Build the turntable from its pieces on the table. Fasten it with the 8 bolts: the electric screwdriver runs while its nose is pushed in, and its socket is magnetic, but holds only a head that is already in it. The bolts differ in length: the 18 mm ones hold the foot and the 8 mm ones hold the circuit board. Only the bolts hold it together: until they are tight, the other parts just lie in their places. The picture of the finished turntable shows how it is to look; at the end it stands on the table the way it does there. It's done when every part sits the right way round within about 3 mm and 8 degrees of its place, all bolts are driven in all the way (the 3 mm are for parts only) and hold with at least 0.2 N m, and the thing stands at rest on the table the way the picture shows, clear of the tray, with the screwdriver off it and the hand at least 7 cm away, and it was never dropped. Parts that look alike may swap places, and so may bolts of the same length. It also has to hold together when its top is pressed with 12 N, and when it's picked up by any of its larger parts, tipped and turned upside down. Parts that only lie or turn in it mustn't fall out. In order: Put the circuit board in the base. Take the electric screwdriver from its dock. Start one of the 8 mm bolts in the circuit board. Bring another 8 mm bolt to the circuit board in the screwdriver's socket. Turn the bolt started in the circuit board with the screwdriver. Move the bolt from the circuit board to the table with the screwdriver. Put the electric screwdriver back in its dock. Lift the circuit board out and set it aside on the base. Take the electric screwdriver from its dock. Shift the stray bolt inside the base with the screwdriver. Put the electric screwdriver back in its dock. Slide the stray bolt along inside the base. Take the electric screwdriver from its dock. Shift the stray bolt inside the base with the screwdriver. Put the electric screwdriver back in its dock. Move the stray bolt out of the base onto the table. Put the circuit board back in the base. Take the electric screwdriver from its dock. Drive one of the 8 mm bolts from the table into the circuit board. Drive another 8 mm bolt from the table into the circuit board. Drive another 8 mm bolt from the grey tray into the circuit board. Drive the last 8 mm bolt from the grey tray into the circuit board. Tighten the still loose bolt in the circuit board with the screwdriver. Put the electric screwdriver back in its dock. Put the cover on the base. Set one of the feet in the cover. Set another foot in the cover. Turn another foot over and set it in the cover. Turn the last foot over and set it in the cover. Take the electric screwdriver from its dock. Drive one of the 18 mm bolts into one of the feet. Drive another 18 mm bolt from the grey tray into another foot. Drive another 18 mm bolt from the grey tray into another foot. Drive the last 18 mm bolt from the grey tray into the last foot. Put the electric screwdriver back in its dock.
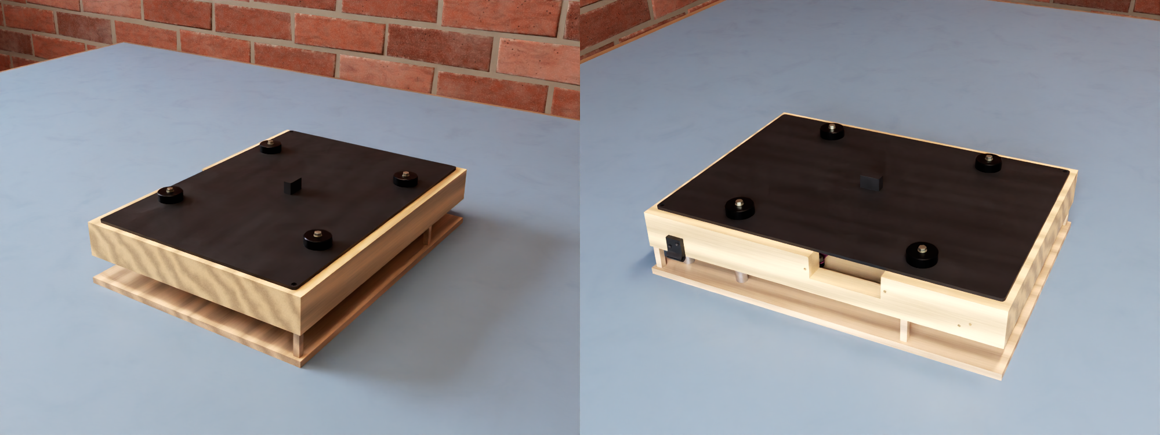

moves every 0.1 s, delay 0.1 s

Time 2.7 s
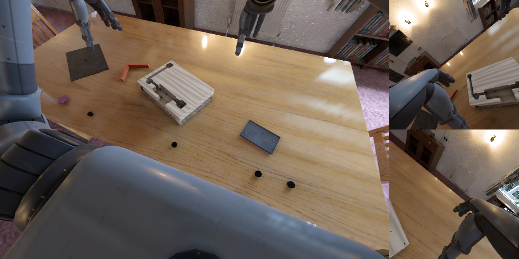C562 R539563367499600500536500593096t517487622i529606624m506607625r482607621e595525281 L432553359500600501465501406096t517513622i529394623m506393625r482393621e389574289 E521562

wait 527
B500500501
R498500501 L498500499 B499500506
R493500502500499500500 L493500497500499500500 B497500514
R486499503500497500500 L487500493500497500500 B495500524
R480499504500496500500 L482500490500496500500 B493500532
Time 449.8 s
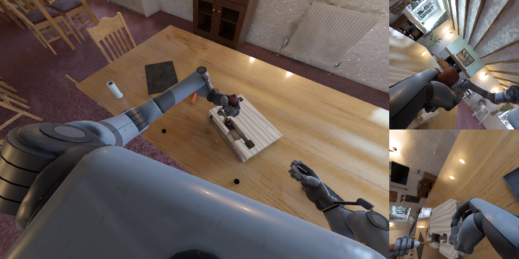C562 R594631280426498567555557562000t518539607i524550609m506543572r487541564e589575159 L538608322508498400400502492000t538441605i524463571m506464570r488468565e444601309 E521562

Lm501490488
Lm501490488
Lm501490488
Lm501490488
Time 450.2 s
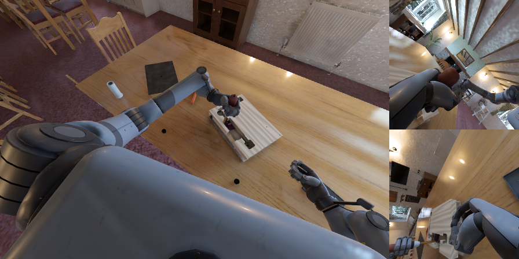C562 R594631280426498567555557562000t518539607i524550609m506543572r487541564e589575159 L538608322508498400400502492000t538441605i524463571m506464570r488468565e444601309 E521562

L500501501m501490488
L500500500m501490488
L500499501m501490488
L500499502m501490488
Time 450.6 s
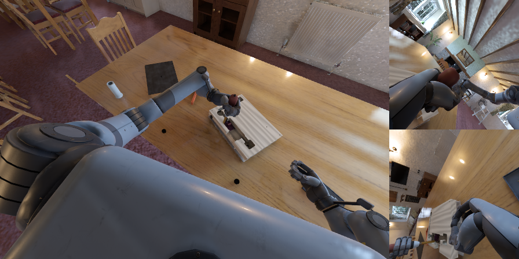C562 R594631280426498567555557562000t518539607i524550609m506543572r487541564e589575159 L539607322508498400400502492000t538441605i524463571m506464570r488468565e444601309 E521562

Lm501490488
Lm501490488
L499500501m501490488
Lm501490488
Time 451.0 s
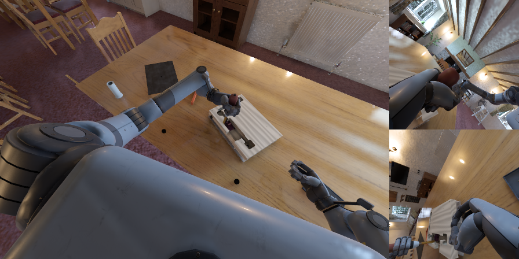C562 R594631280426498567554557562000t518539607i524550609m506543572r487541564e589574159 L538607322508497400400502492000t538441605i524463571m506464570r488468565e444601309 E521562

Lm501490488
Lm501490488
Lm501490488
Lm501490488
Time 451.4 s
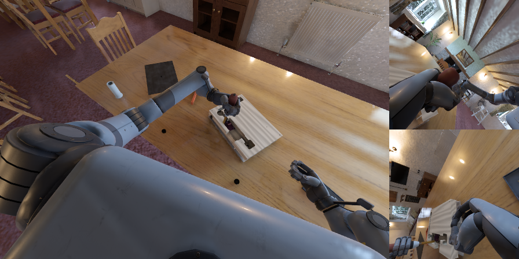C562 R594631280426498567554557562000t518539607i524550609m506543572r487541564e589574159 L538607322508497400400502492000t538441605i524463571m506464570r488468565e444601309 E521562

L500501500m501490488
L500502500m501490488
L500502499m501490488
Lm501490488
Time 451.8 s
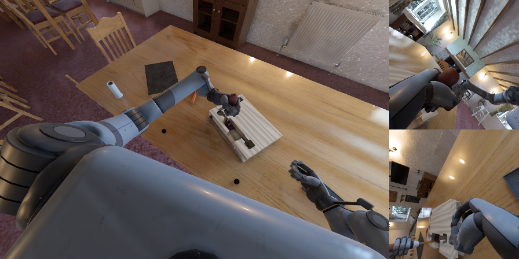C562 R594631280426498567555557562000t518539607i524550609m506543572r487541564e589575159 L538607322508497400400502492000t538441605i524463571m506464570r488468565e444601309 E521562

L500502500m501490488
L500503499m501490488
L500502499m501490488
Lm501490488
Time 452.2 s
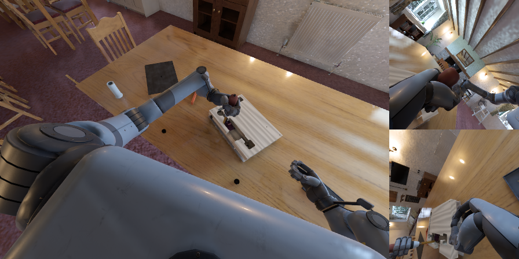C562 R594631280426498567555557562000t518539607i524550609m506543572r487541564e589575159 L538607322508498400400502492000t538441605i524463571m506465570r488468565e444601309 E521562

L500502500m501490488
L500503501m501490488
Lm501490488
L499502500m501490488
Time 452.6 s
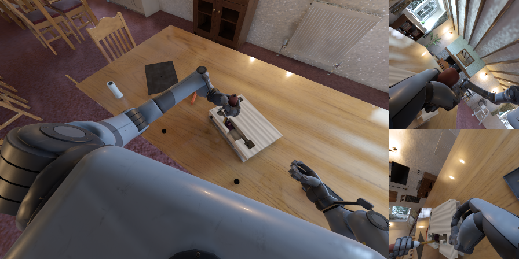C562 R594631280426498567555557562000t518539607i524550609m506543572r487541564e589575159 L539608322508498400400502492000t538441605i524463571m506464570r488468565e444601309 E521562

Lm501490488
Lm501490488
L500503500m501490488
Lm501490488
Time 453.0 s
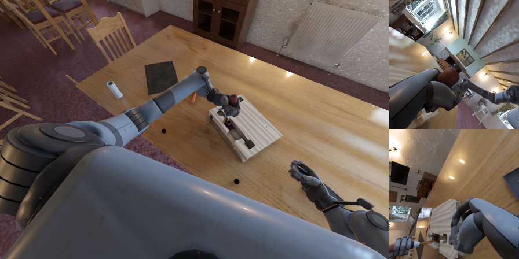C562 R594631280426498567554557562000t518539607i524550609m506543572r487541564e589575159 L538608322508498400400502492000t538441605i524463571m506464570r488468565e444601309 E521562

Lm501490488
Lm501490488
Lm501490488
Lm501490488
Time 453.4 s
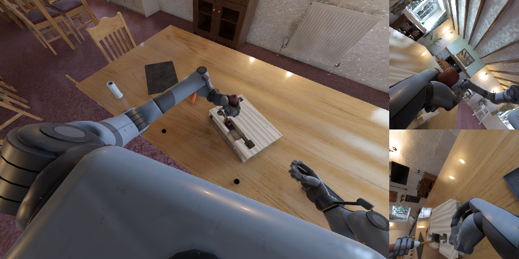C562 R594631280426498567555557562000t518539607i524550609m506543572r487541564e589575159 L539608321508498400400502492000t538441605i524463571m506465570r488468565e444601309 E521562

Lm501490488
Lm501490488
Lm501490488
L499503500m501490488
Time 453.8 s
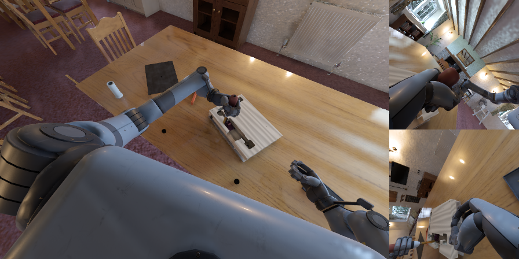C562 R594631280426498567555557562000t518539607i524550609m506543572r487541564e589575159 L539608321508498400400502492000t538441605i524463571m506464570r488468565e444601309 E521562

Lm501490488
Lm501490488
Lm501490488
Lm501490488
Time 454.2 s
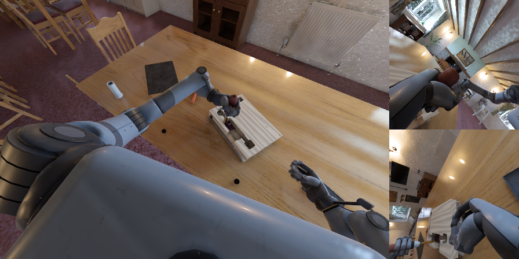C562 R594631280426498567555557562000t518539607i524550609m506543572r487541564e589575159 L538608321508498400400502492000t538441605i524463571m506464570r488468565e444601309 E521562

L500503501m501490488
Lm501490488
Lm501490488
Lm501490488
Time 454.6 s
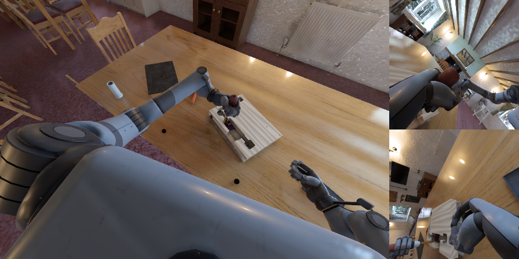C562 R594631280426498567555557562000t518539607i524550609m506543572r487541564e589575159 L539608322508498400400502492000t538441605i524463571m506464570r488468565e445601309 E521562

Lm501490488
Lm501490488
L499502501m501490488
Lm501490488
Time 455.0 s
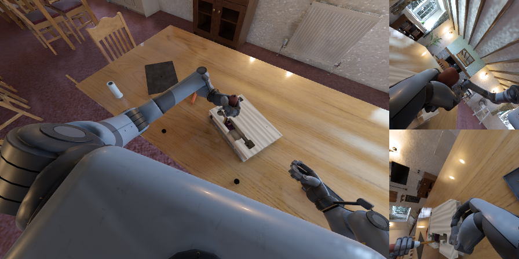C562 R594631280426498567555557562000t518539607i524550609m506543572r487541564e589575159 L539608322508498400400502492000t538441605i524463571m506464570r488468565e444601309 E521562

Lm501490488
Lm501490488
Lm501490488
Lm501490488
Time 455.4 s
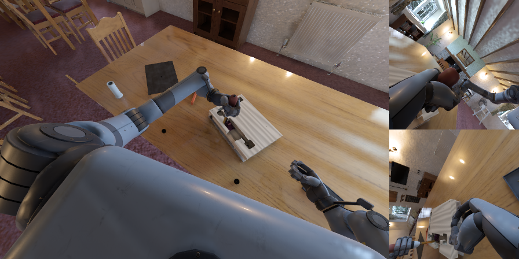C562 R594631280426498567555557562000t518539607i524550609m506543572r487541564e589575159 L538608322508498400400502492000t538441605i524463571m506464570r488468565e444601309 E521562

L500502500m501490488
Lm501490488
Lm501490488
Lm501490488
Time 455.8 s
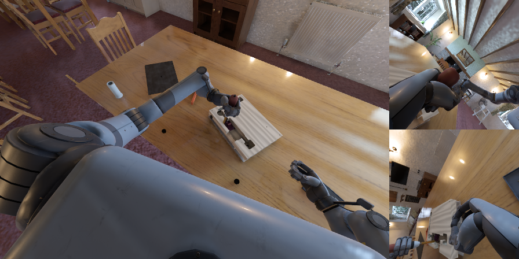C562 R594631280426498567555557562000t518539607i524550609m506543572r487541564e589575159 L539608321508498400400502492000t538441605i524463571m506464570r488468565e444601309 E521562

Lm501490488
Lm501490488
Lm501490488
Lm501490488
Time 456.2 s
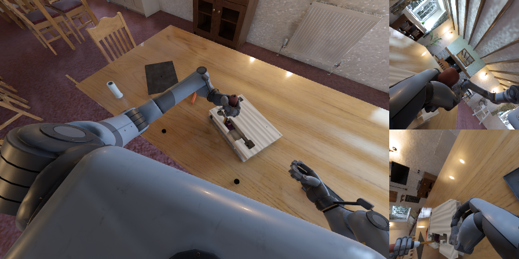C562 R594631280426498567555557562000t518539607i524550609m506543572r487541564e589575159 L539608321508498400400502492000t538441605i524463571m506464570r488468565e444601309 E521562

L500501502m501490488
L501499503m501490488
L501498503m501490488r499489486
L500498503m501490488r499489486
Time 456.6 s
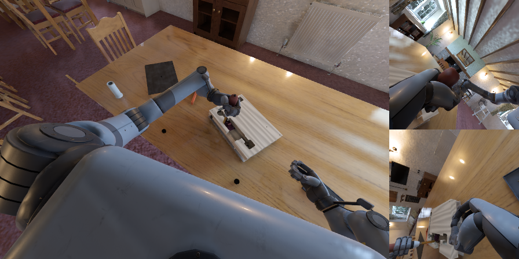C562 R594631280426498567555557562000t518539607i524550609m506543572r487541564e589575159 L539607322508497400400502492000t538441605i524463571m506464570r488468565e445601309 E521562

L500499503m501490488r499489486
L500499502m501490488
L500499501501500499500m501490488
Lm501490488r499489487
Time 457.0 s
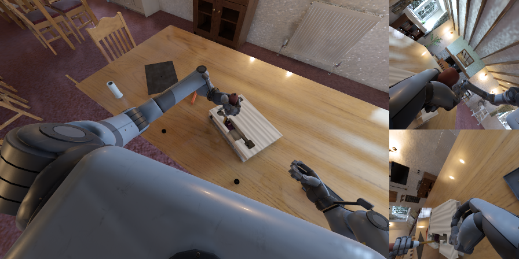C562 R594631280426498567555557562000t518539607i524550609m506543572r487541564e589574159 L539607322508496400400502492000t538441605i524463571m506465570r488468565e445600309 E521562

Lm501490488
Lm501490488
L500500500m501490488
Lm501490488
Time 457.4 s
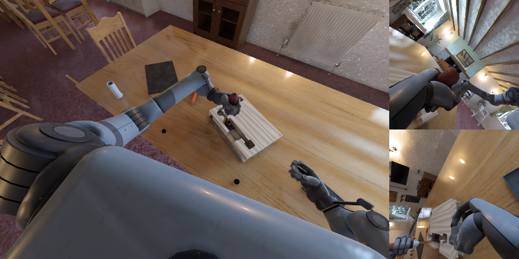C562 R594631280426498567554557562000t518539607i524550609m506543572r487541564e589574159 L539607323509496400400502491000t538441605i524463571m506465570r488468565e445600309 E521562

L500501500m501490488
L500502500m501490488
Lm501490488
L500502500m501490488
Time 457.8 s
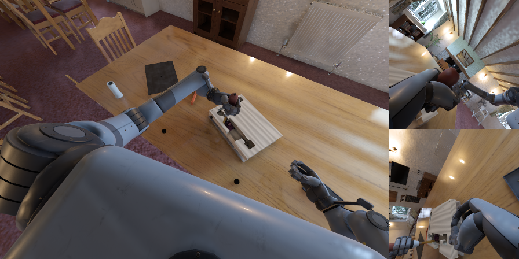C562 R594631280426498567555557562000t518539607i524550609m506543572r487541564e589575159 L539607322509497400400502491000t538441605i524463571m506465570r488468565e445601309 E521562

L500502500m501490488
L500503499m501490488
Lm501490488
L501502500m501490488
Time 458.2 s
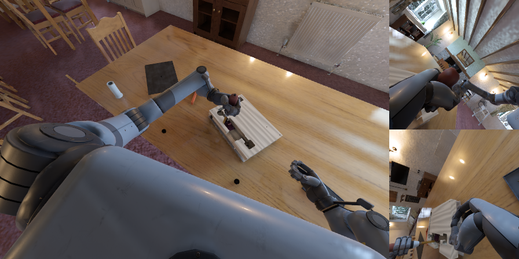C562 R594631280426498567555557562000t518539607i524550609m506543572r487541564e589575159 L539607322509497400400502491000t538441605i524463571m506465570r488468565e445601309 E521562

Lm501490488
L501502501m501490488
L500503501m501490488
L499503501m501490488
